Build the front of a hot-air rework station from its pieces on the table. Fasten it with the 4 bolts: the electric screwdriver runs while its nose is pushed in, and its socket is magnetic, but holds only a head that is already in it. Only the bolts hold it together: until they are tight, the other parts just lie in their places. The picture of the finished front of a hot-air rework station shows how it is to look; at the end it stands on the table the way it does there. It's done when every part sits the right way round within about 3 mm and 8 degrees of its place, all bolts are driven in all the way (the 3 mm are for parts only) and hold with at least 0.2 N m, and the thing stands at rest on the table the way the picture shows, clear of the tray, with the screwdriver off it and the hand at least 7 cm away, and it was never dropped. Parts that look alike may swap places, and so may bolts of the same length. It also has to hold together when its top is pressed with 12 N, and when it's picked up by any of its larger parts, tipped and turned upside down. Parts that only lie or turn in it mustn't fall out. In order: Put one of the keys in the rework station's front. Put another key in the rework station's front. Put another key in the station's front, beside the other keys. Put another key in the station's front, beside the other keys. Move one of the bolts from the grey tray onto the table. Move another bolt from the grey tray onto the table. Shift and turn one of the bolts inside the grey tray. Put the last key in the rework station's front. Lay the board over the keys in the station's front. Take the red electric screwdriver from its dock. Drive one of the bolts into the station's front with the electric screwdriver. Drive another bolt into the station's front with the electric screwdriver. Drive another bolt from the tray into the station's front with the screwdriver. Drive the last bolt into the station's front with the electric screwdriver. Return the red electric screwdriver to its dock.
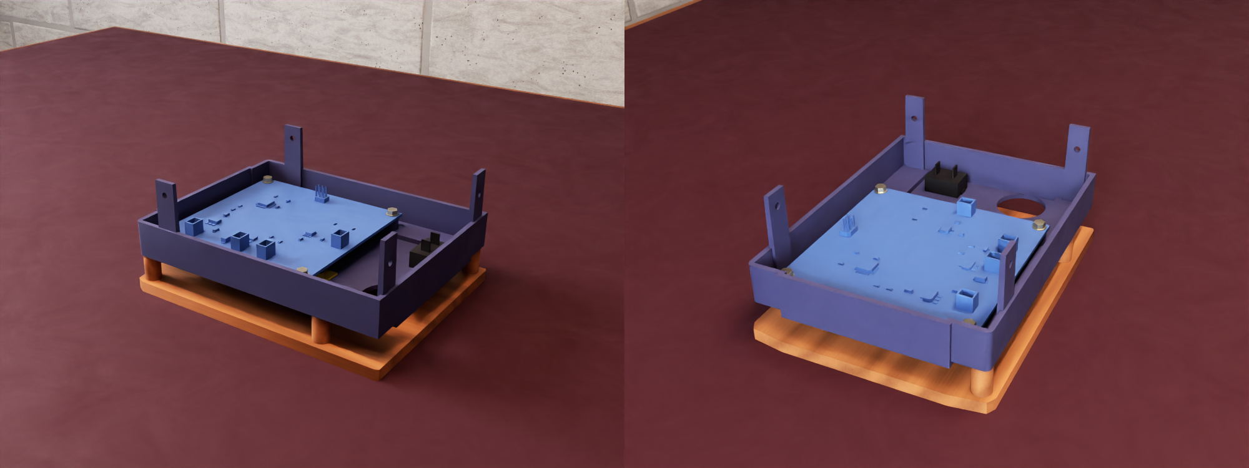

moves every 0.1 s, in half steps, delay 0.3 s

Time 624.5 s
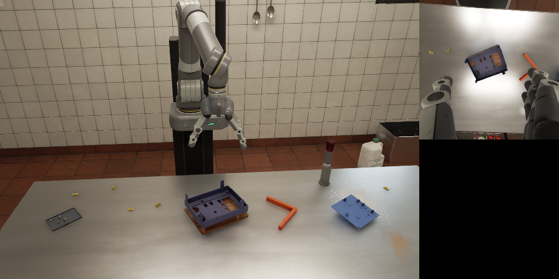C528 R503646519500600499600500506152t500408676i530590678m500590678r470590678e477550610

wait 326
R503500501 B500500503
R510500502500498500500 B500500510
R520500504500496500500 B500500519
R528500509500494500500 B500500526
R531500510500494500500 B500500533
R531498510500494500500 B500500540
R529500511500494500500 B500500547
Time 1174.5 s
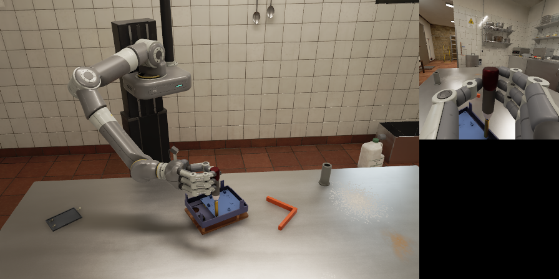C528 R498670496595493468468499405027t500476675i530527678m500526678r470523677e377605561

hold
hold
hold
hold
hold
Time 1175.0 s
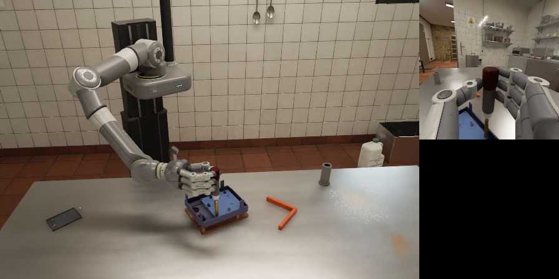C528 R498670496595493468468499405027t500476675i530527678m500526678r470523677e377605561

hold
hold
hold
hold
hold
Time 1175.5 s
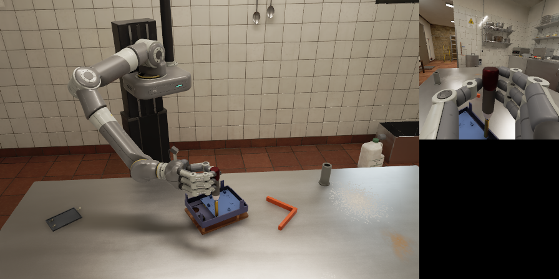C528 R498670496595493468468499405027t500476675i530527678m500526678r470523677e377605561

hold
hold
hold
hold
hold
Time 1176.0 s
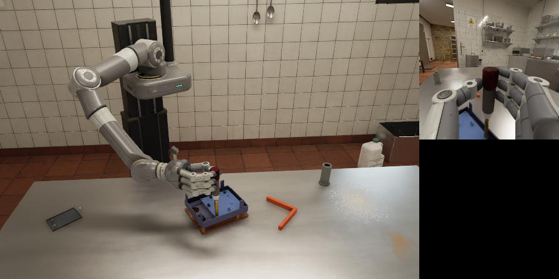C528 R498670496595493468468499405027t500476675i530527678m500526678r470523677e377605561

hold
hold
hold
hold
hold
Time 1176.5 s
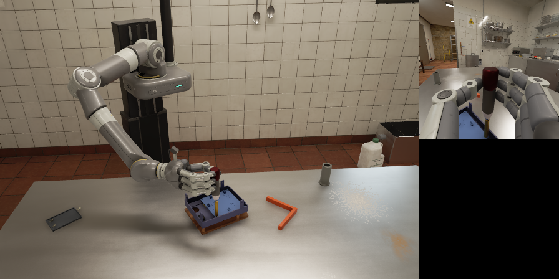C528 R498670496595493468468499405027t500476675i530527678m500526678r470523677e377605561

hold
hold
hold
hold
hold
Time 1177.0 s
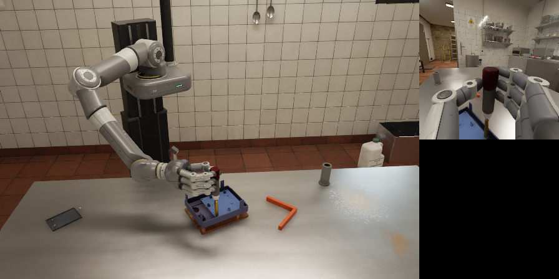C528 R498670496595494468468499405027t500476675i530527678m500526678r470523677e377605561

hold
hold
hold
hold
hold
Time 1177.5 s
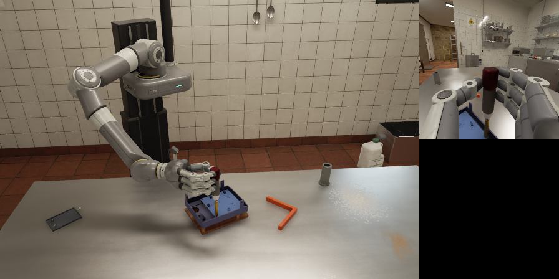C528 R498670496595494468468499405027t500476675i530527678m500526678r470523677e377605561

hold
hold
hold
hold
hold
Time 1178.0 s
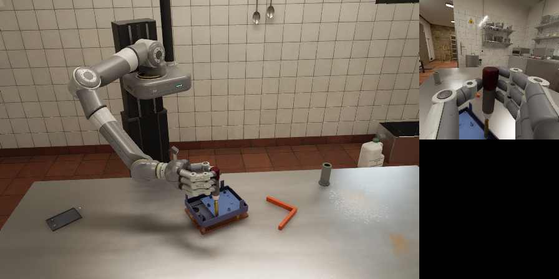C528 R498670496595494468468499405027t500476675i530527678m500526678r470523677e377605561

hold
Rr500485495
hold
hold
hold
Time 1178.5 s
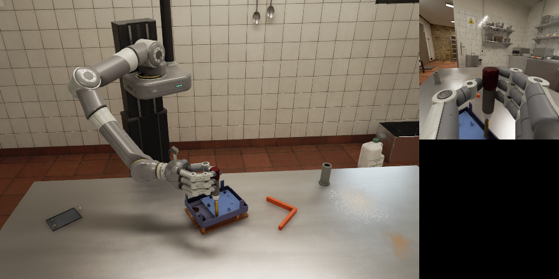C528 R498670496595494468468499405027t500476675i530527678m500526678r470523677e377605561

hold
hold
hold
hold
hold
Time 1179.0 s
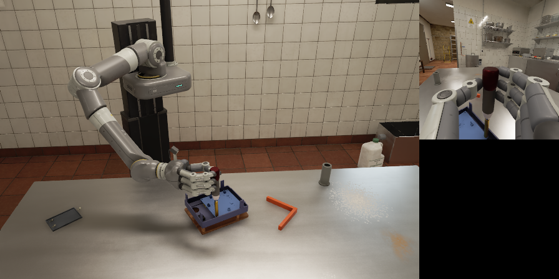C528 R498670496595494468468499405027t500476675i530527678m500526678r470523677e377605561

hold
hold
hold
hold
hold
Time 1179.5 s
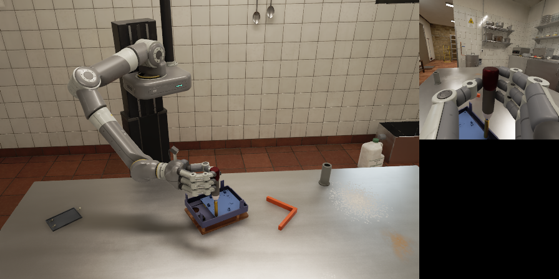C528 R498670496595494468468499405027t500476675i530527678m500526678r470523677e377605561

R498506501
hold
hold
hold
hold
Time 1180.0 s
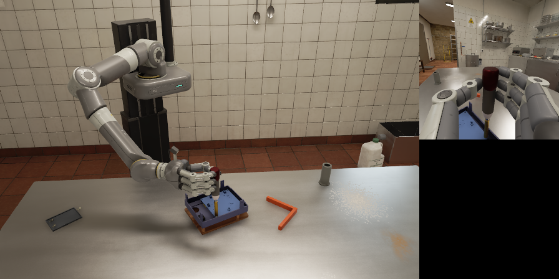C528 R497670496595494468468499405027t500476675i530527678m500526678r470523677e377605561

hold
hold
R498506501
hold
R499506503
R499506503
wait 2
R498506501
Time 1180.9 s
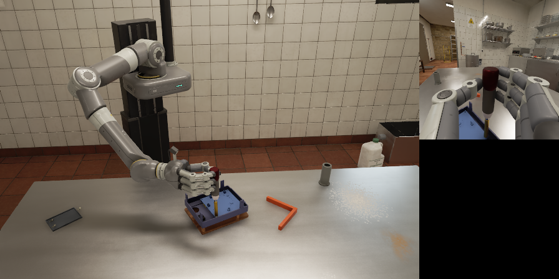C528 R497670496595494468468499405027t500476675i530527678m500526678r470524677e377605561

hold
hold
hold
hold
hold
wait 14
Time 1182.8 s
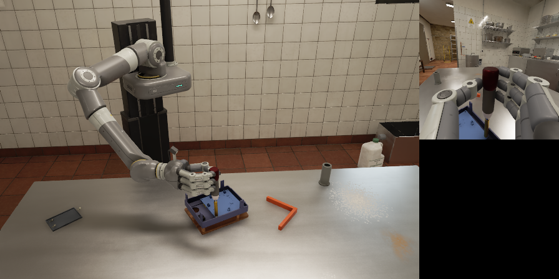C528 R497670496595493468468499405027t500476675i530527678m500526678r470523677e377605561

hold
hold
hold
hold
hold
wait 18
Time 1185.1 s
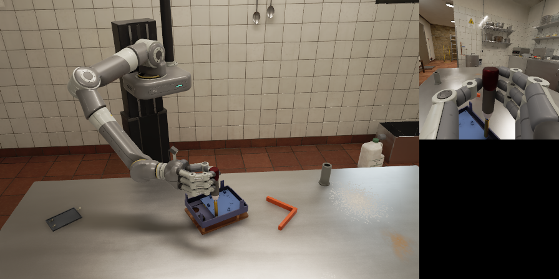C528 R497670496595493468468499405027t500476675i530527678m500526678r470523677e377605561

hold
hold
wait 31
R498508501
hold
R501508502
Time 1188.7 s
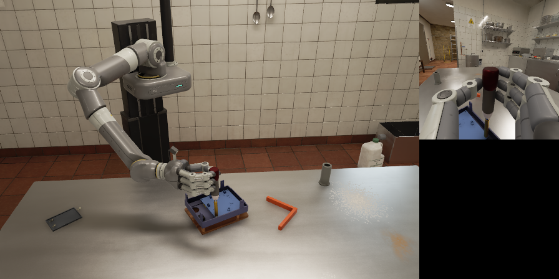C528 R497670496595493468468499405027t500476675i530527678m500526678r470523677e377605561

Rr500484494
R500508500
hold
hold
hold
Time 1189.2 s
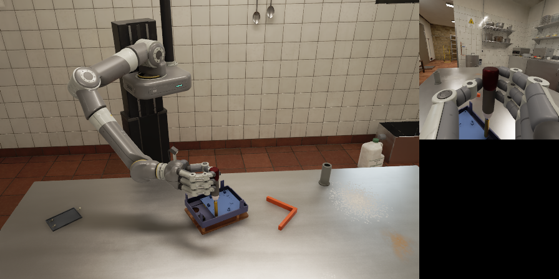C528 R497670496595493468468499405027t500476675i530527678m500526678r470523677e377605561

hold
hold
R501508502
hold
hold
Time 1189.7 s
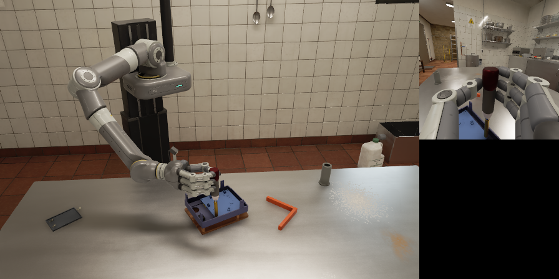C528 R497671496595493468468499405027t500476675i530527678m500526678r470523677e377605561

hold
hold
R498508501
hold
hold
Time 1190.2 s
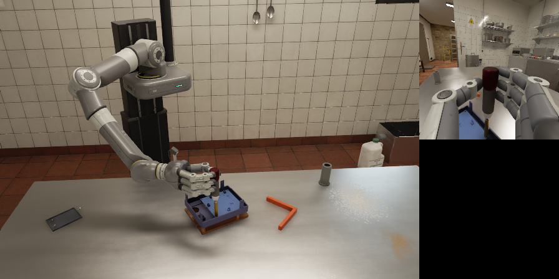C528 R497671496595494468468499405027t500476675i530527678m500526678r470524677e377605561

hold
hold
R500508500
hold
hold
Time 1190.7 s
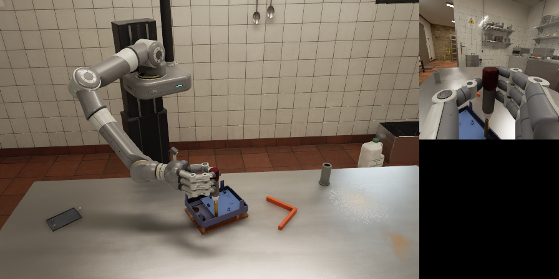C528 R497671496595493468468499405027t500476675i530527678m500526678r470523677e377606561

R498508501i500484495m500482494
Rt500525489i500482494
Rt500526489i500483495
hold
hold
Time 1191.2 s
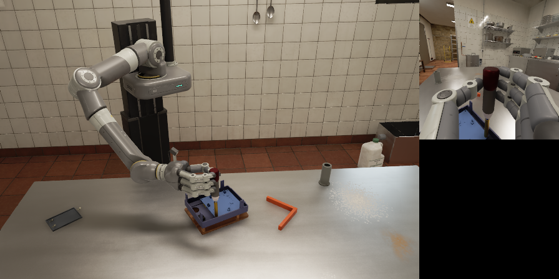C528 R497671496595493469468499405027t500476674i530528678m500527678r470524677e377606561

R498508501
hold
R500510500
hold
hold
R498508501
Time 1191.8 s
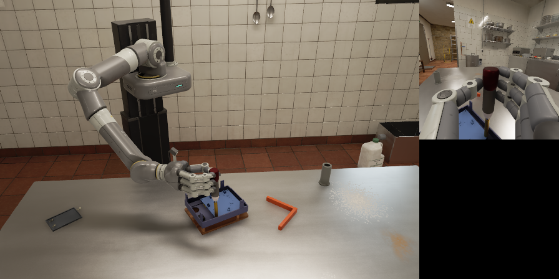C528 R497671496595493468468499405027t500476674i530527678m500527678r470524677e377606561

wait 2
R500506500
R500502500
R502500499
R502500499
hold
R500502500
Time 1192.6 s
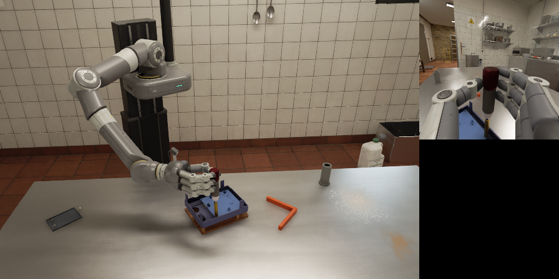C528 R497671496595494468468499405027t500476674i530527678m500527678r470524677e377605561

hold
hold
hold
hold
hold
hold
hold
hold
hold
hold
hold
hold
hold
hold
hold
hold
hold
hold
hold
hold
hold
Rt500526489
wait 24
Ri500483494
hold
hold
Ri500484495
Rr500485495
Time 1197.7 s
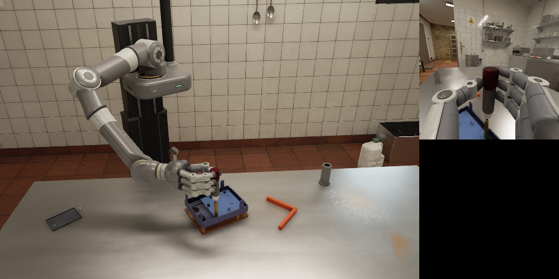C528 R498671496595494468468499405027t500476675i530527678m500526678r470524677e377605561

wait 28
R497502495504500500500
R492502484514500496500
R488504470521500493500
R486508460527500492500m500482494
R486510456532500492500
R486512456531502490500
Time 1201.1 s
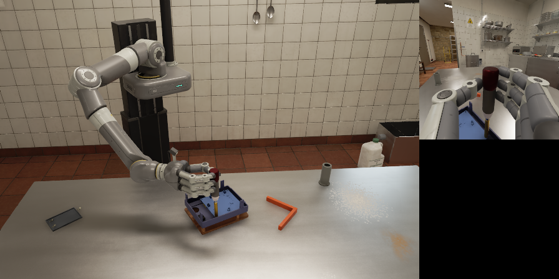C528 R496671493595494468468506405027t500476675i530527678m500526678r470524677e379604560

R484516455531502490500m500483494
R483520457532500492500
R485514463527500492500
R490502474517502494500
R492488482508502498500
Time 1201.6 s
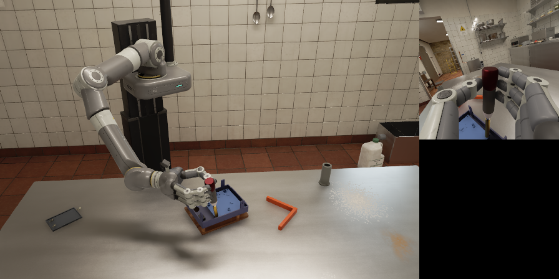C528 R493673482594494467471535411028t500475675i530526678m500526678r470523677e387604556

R489476485
R490472487
R492474488
R496478491502500499500
hold
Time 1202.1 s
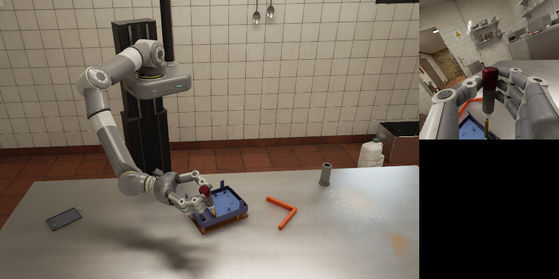C528 R489671476594495466472546416027t500475675i530526678m500526678r470523677e388601555

hold
R500498500
hold
hold
hold
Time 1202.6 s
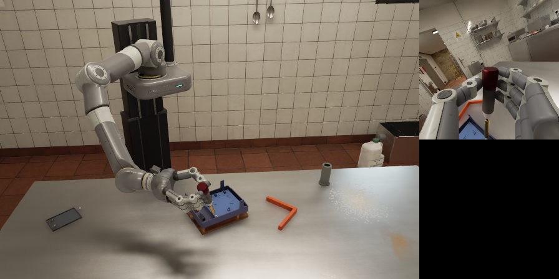C528 R489668474594495466472546416027t500475675i530526678m500526678r470523677e388599555

hold
hold
hold
hold
hold
hold
hold
hold
hold
hold
hold
hold
hold
hold
hold
hold
hold
Rt500527488
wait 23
Ri500485495
hold
hold
hold
hold
hold
hold
hold
hold
hold
hold
hold
hold
hold
hold
hold
hold
hold
hold
hold
R499490498
R495476494
R481460498498494505500t500528488
R467448515496486511500
R451456533494478516500
R438488548493472523500
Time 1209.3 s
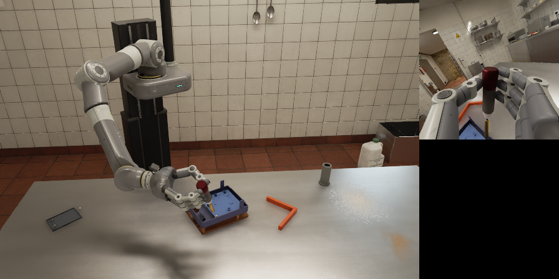C528 R487663473594496467472546415027t500475675i530526678m500526678r470523677e387595555

R429514552490468527500
R429526552490466527500
R429530552490466527500
R428530555492466526500
R428530555492466526500
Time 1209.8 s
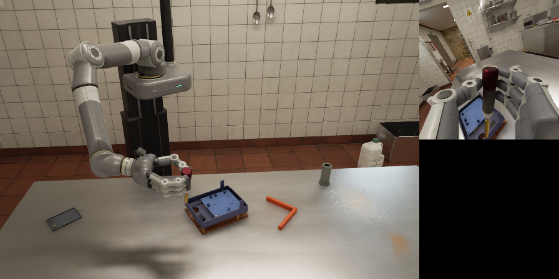C528 R470662486598516491486534407027t500475675i530526678m500526678r470523677e384579559

R428530555490464527500
R431530556490464527500
R433528555490466527500m500484495
R435528554493466528500
R436530556493466528500
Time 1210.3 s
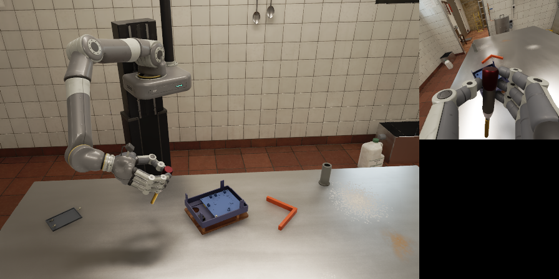C528 R450671502590540518508525403027t500475675i530526678m500526678r470523677e384573560

R436532556490466527500
R434532557491466528500
R434530557491466528500
R433530555491466528500
R433532555491466528500
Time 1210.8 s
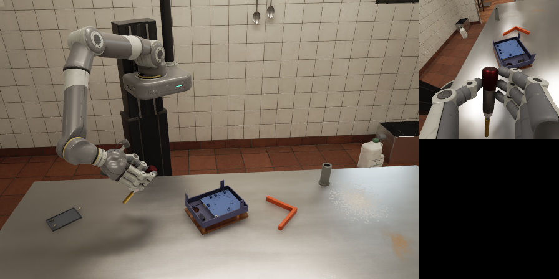C528 R432679518568563538531522408027t500475675i530526678m500526678r470524677e387566561

R434534557491466528500
R434532557491466528500
R432532558491466528500
R437530553492468526500
R443526544493472523500
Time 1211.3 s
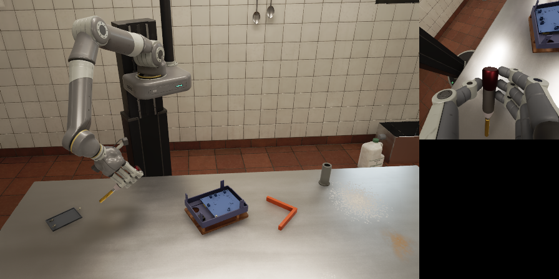C528 R413689533536580548553525419027t500475675i530526678m500526678r470524677e393556563

R456528533493478519500
R474534521496486511500
R490536511498494505500
R497532503i500486496
R500520500
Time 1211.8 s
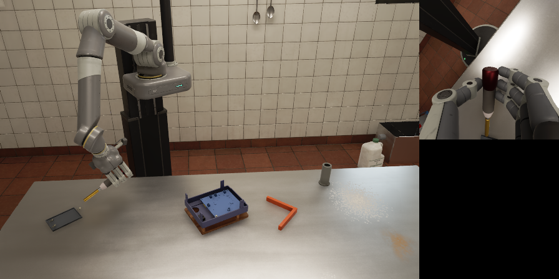C528 R400698544511587548565530430027t500475675i530526678m500526678r470524677e398553563

R501508502
hold
hold
hold
hold
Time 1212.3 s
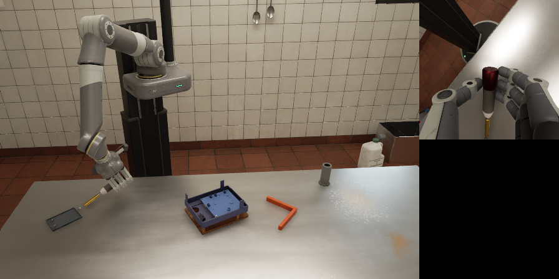C528 R399703545510587548565531430027t500475675i530526678m500526678r470524677e398557561

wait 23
R499498498501500502500
R500500496502502504500
R502502495
R502504495501502502500
R500504496503502501500
R498502496
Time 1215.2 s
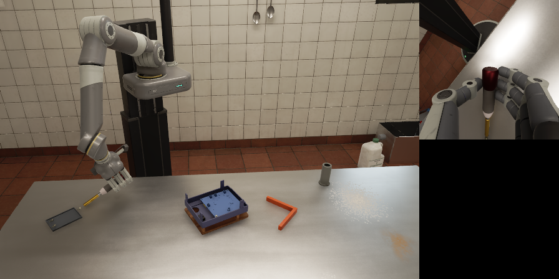C528 R399703544509587548564532430027t500475675i530526678m500526678r470524677e399557560

R497502497
R497500497
R497500497
R494498496
R494498496
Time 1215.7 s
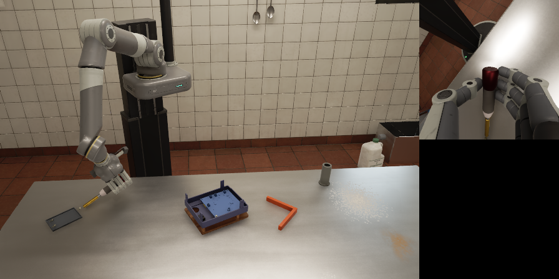C528 R399704543509586549563533430028t500475675i530526678m500526678r470524677e399560559

hold
hold
hold
hold
hold
hold
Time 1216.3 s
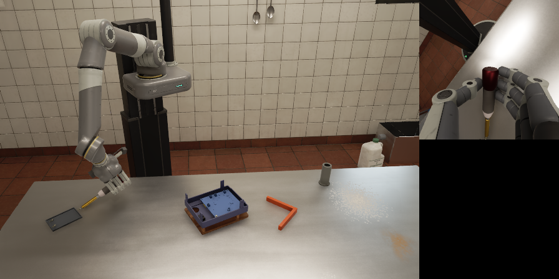C528 R398705542509587549563533430028t500475675i530526678m500526678r470524677e398560559

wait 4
Rr500484494
hold
hold
R497498499t500528487
R495498498
R492498497
R492500497
R494500496
R494498496
R491498495
R491500495
